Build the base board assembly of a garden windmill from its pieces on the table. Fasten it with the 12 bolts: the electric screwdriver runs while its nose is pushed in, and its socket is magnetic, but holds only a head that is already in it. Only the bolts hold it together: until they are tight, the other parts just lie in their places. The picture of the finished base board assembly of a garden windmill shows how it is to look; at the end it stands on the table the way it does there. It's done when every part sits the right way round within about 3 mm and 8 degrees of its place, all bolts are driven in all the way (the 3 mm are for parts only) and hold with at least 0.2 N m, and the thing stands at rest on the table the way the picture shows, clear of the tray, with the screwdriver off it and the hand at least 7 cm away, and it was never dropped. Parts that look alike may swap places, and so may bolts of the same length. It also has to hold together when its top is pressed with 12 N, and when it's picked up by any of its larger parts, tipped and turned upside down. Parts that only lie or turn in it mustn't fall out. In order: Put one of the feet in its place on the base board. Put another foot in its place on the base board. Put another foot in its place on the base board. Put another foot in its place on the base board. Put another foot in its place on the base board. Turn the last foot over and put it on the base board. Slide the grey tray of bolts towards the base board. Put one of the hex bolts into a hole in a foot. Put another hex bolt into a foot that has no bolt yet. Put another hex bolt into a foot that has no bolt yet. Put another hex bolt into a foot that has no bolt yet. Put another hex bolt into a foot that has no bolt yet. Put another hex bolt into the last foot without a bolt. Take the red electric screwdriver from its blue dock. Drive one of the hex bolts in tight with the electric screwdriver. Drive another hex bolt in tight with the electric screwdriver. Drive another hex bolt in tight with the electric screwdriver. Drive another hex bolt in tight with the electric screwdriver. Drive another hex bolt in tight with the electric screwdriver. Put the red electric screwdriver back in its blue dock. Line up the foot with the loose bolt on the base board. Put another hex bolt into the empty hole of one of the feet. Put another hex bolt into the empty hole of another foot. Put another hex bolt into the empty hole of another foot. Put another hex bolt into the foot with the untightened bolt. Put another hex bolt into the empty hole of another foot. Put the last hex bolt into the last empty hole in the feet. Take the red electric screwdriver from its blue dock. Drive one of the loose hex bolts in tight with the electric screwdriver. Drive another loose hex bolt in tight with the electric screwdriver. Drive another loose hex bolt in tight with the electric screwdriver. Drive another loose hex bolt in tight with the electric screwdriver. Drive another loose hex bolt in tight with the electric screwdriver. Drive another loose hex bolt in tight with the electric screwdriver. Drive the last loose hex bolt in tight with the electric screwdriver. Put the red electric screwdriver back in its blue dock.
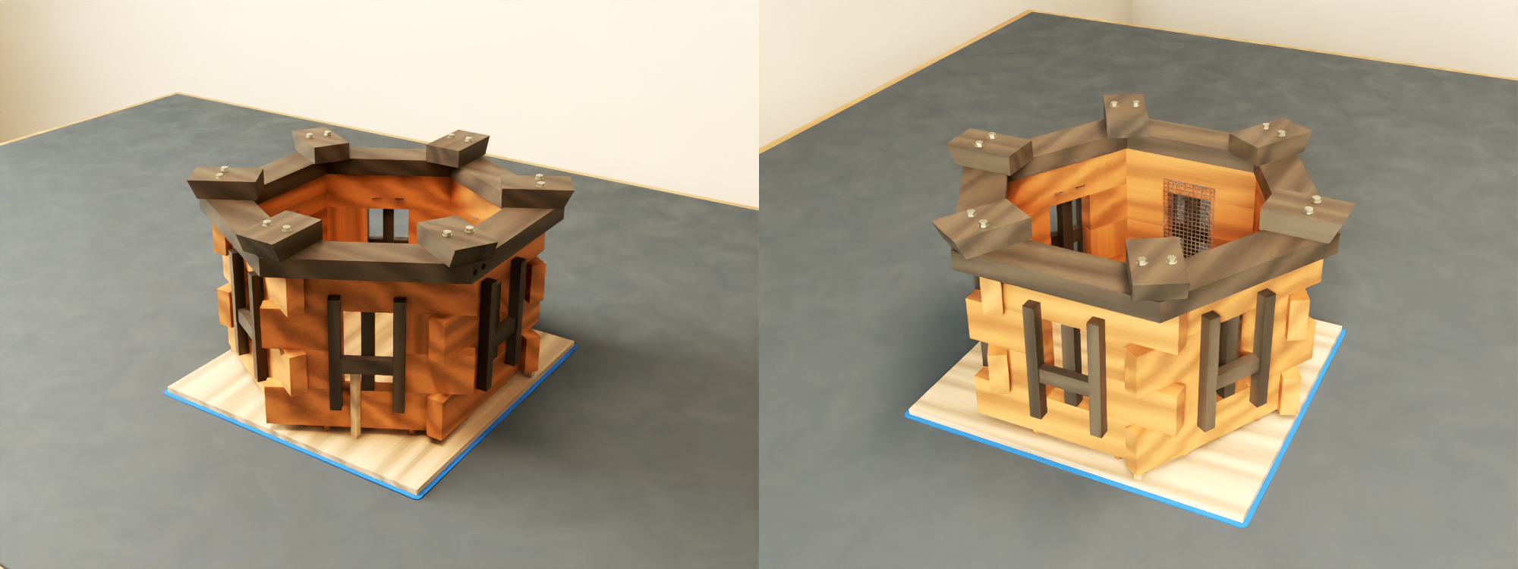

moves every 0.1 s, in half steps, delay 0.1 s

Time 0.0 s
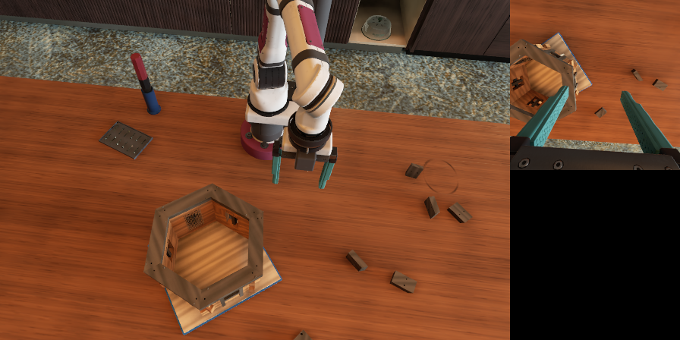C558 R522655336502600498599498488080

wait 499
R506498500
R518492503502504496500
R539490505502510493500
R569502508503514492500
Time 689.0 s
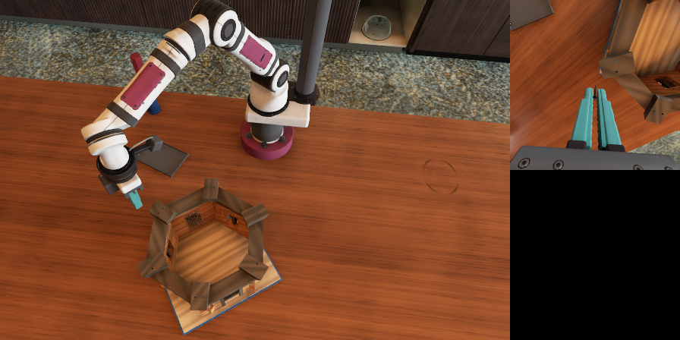C558 R432681335490599497562504421006

R540486398474506525500
R540496403474506525500
R539506412474504525500
R531516432479504521500
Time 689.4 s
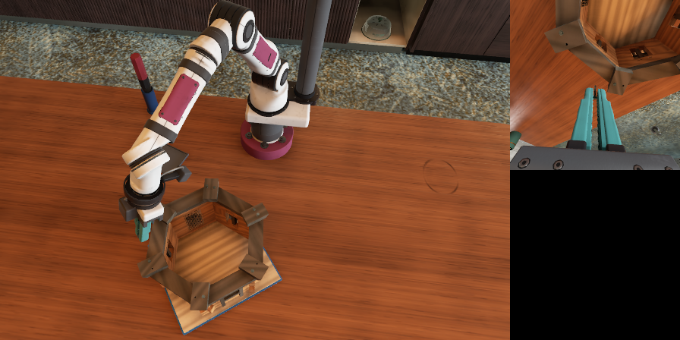C558 R440677314471594482557502418006

R521522455482504516500
R510524475488502511500
R505522490
R500516497
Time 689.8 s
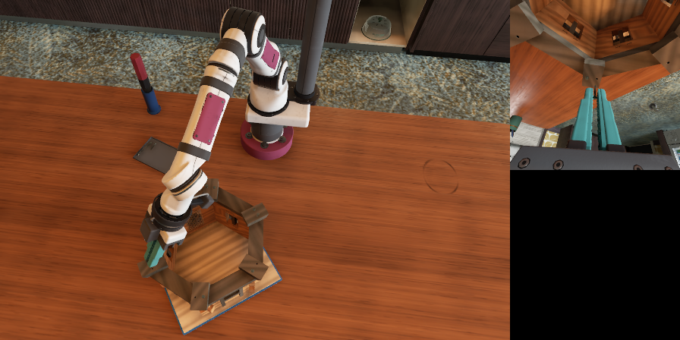C558 R444681304459587472555499416006

R499510499
R499506501
hold
R500500500
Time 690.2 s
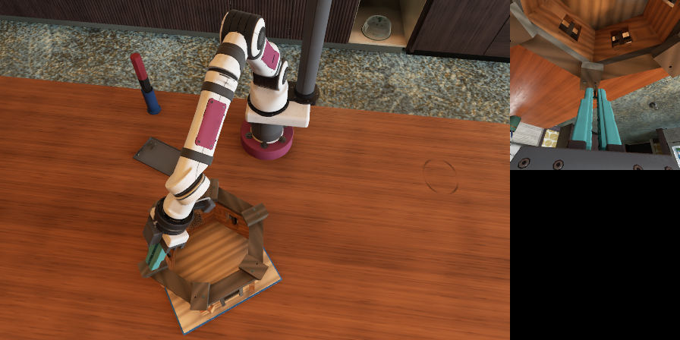C558 R444683304459587472555499417006

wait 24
R500502500
hold
R499504499
hold
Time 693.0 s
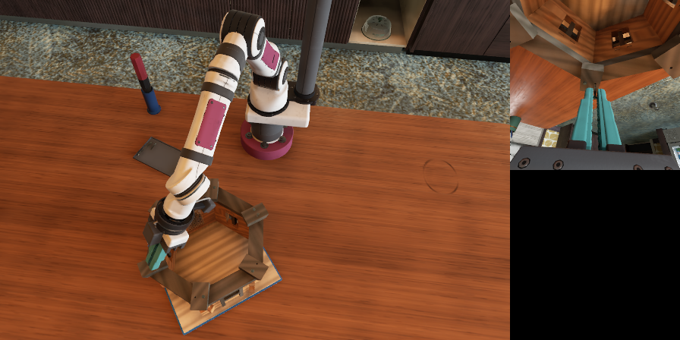C558 R444684303459587472555499417006

R500502500
R500502500
R500504500
hold
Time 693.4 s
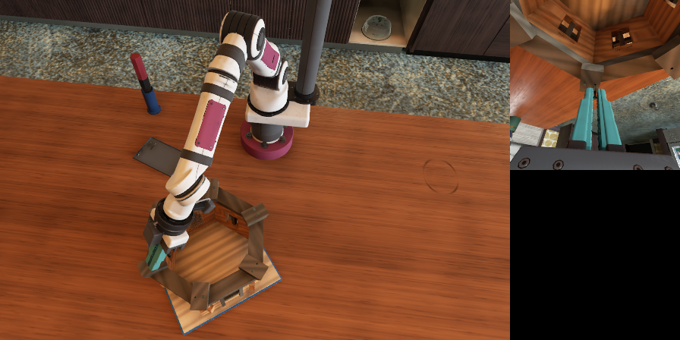C558 R444684303459587472555499417006

R500504500
hold
R500504500
hold
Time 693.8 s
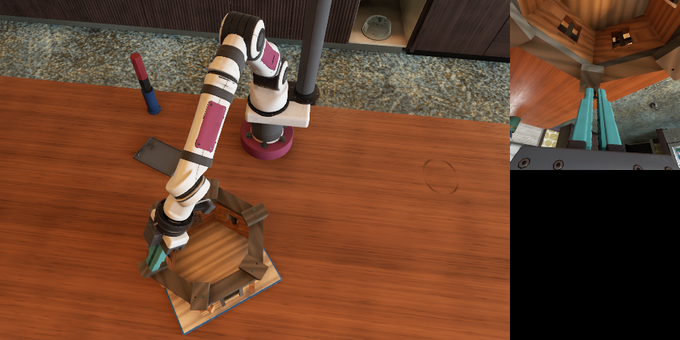C558 R444685303459587472555499417006

hold
hold
R500500500
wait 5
R500504500
R500508500
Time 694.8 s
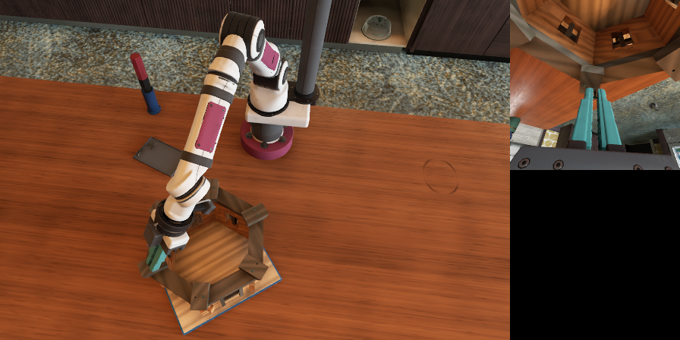C558 R444685303459587472555499417006

R500512500
R500510500
R500508500
R500504500499500501514
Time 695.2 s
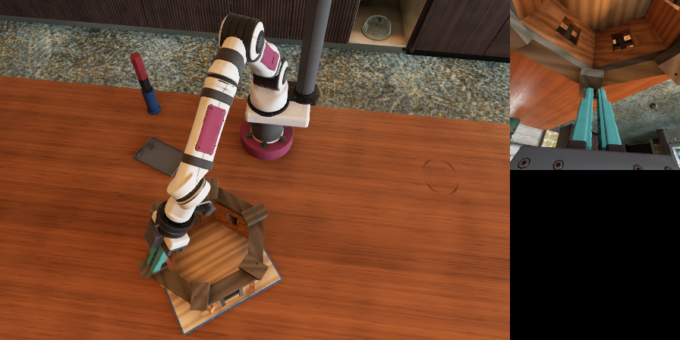C558 R444687303459587472555499417006

R500502500499500501506
hold
hold
R500500500
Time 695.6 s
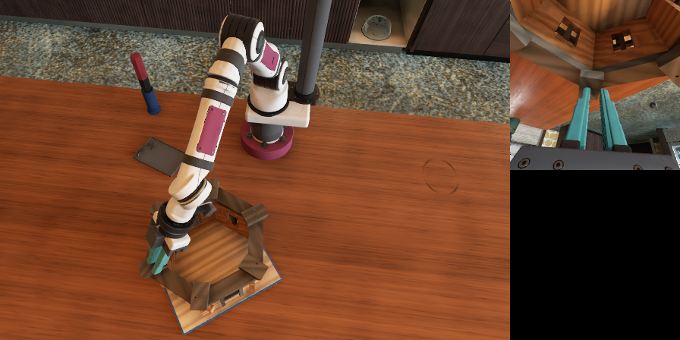C558 R444688303458586471555499417012

hold
hold
hold
hold
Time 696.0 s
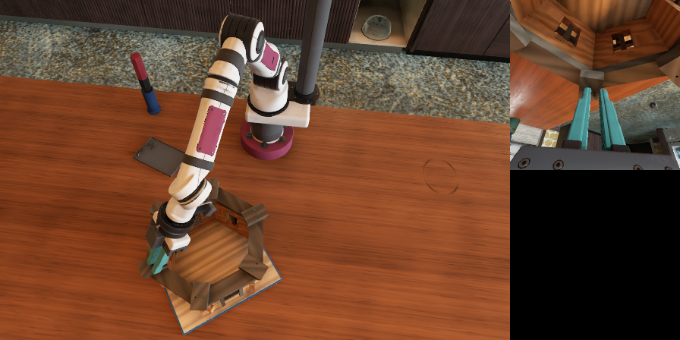C558 R444688303458586471555499417012

hold
hold
hold
hold
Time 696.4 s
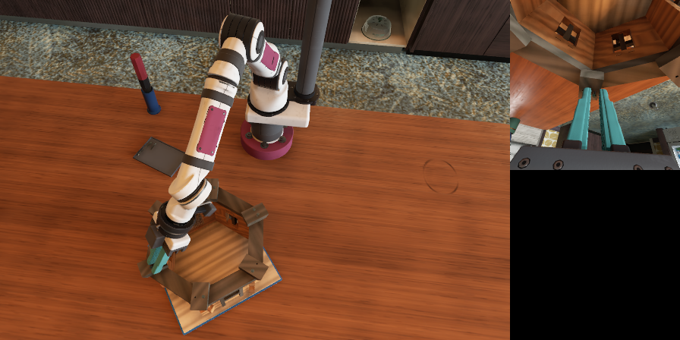C558 R444688303458586471555499417012

hold
hold
hold
hold
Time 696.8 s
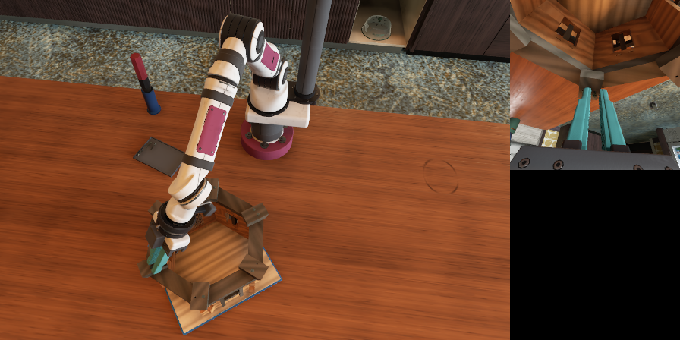C558 R444688303458586471555499417012

hold
hold
hold
hold
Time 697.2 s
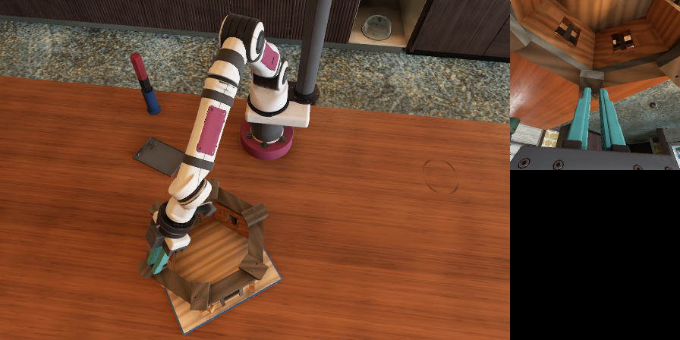C558 R444688303458586471555499417012

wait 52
R500498500
R500486500501500499500
R498470504503500497500
R487466525510498491500
R473472548517494483500
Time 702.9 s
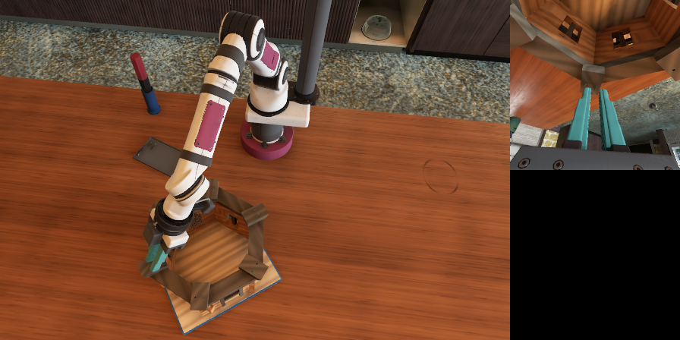C558 R443683305461588474556500417012

R462486569520492477500
R453502582524492476500
R451518589524492476500
R451526592524492476500
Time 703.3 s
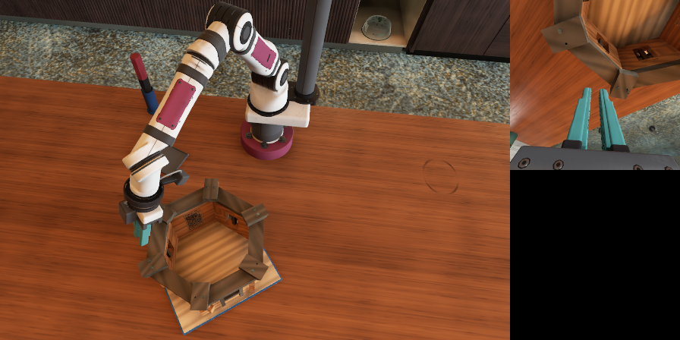C558 R434683321478596486561502421012

R452532593525492477500
R455536594525494477500
R456540592525494477500
R458544591525494477500
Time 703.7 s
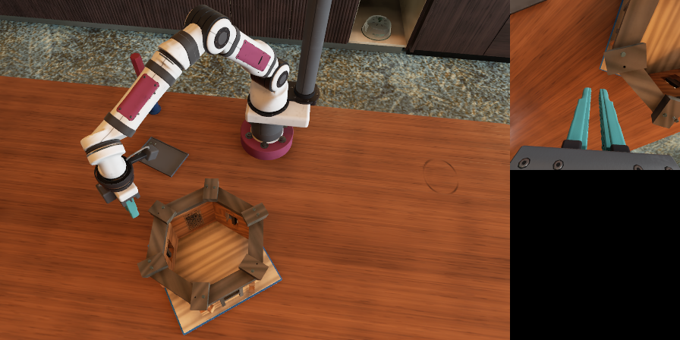C558 R425691340495600501566504425012

R461546591525492477500
R462546593525492477500
R463546594524492479500
R465548593524492479500
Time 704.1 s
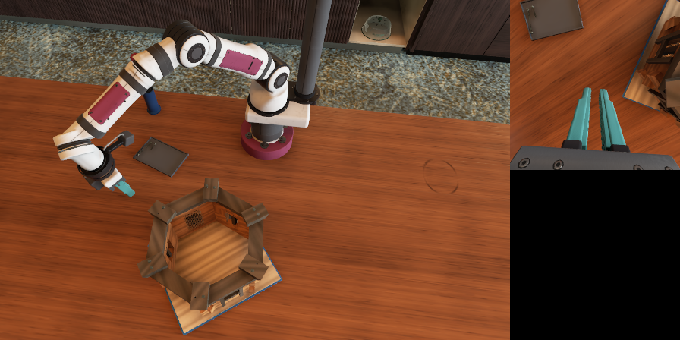C558 R417700359511598517571504429012

R465548593525492477500
R465548593525492477500
R465550593525492477500
R468550593525492477500
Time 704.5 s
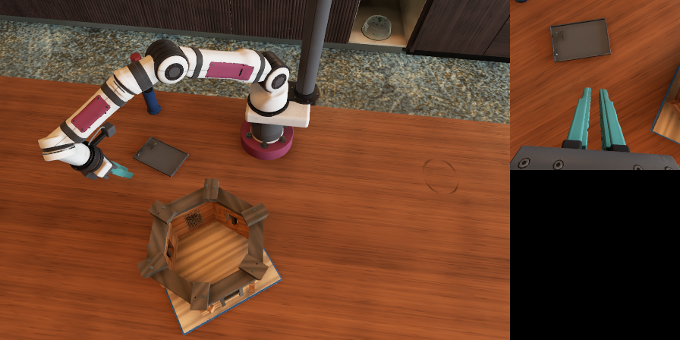C558 R412709375524592532575503434012

R470548593524492479500
R475548592524492479500
R481546587524492479500
R486542577522492480500
